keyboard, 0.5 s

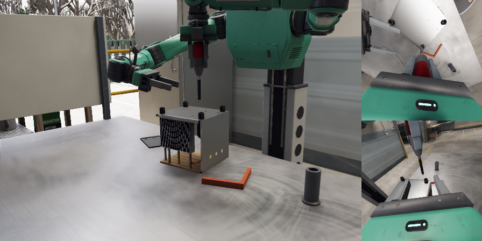R -34 143 1091, 92 25 -31, -33 0 -95, 64. L 56 73 1059, 0 100 0, 99 0 -14, 34. Camera 438, -1 24 97, 100 3 0

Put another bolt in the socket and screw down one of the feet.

R> a40 f12 w85 i1 e3 j2 L> a27 f6 w50 e18 x10
